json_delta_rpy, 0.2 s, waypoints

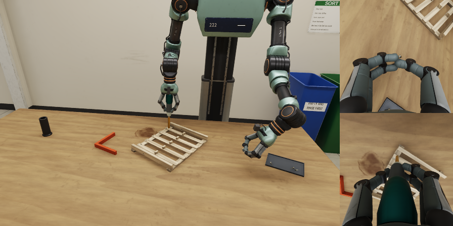R 267 -274 131, 2 -2 -100, -4 100 -2, 21, tips 0 -19 145, 12 20 146, -12 17 146. L 515 82 67, -1 -64 -77, -97 -19 16, 0, tips 0 5 128, 12 -5 130, -12 -4 130. Base. Camera 1306 -138 605, -90 -11 -43, -13 99 1

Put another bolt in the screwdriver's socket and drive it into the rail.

{"right": {"position": {"x": -0.9, "y": 0.0, "z": -4.4}, "rotation": {"roll": 0.1, "pitch": 0.2, "yaw": 0.0}, "grip": 0.05, "thumb": {"thumb_x": 0.0, "thumb_y": 24.0, "thumb_z": -10.6}, "index": {"index_x": 0.0, "index_y": -18.7, "index_z": -6.9}, "middle": {"middle_x": 0.0, "middle_y": -16.4, "middle_z": -6.5}}, "left": {"position": {"x": 6.6, "y": -15.2, "z": 3.5}, "rotation": {"roll": -1.7, "pitch": 12.4, "yaw": 13.6}, "thumb": {"thumb_x": 0.0, "thumb_y": -1.7, "thumb_z": -1.0}, "index": {"index_x": 0.0, "index_y": 1.1, "index_z": -0.6}, "middle": {"middle_x": 0.0, "middle_y": 1.8, "middle_z": -1.1}}, "base": {"forward": 0.0, "left": -0.1, "turn_left": 0.0}}
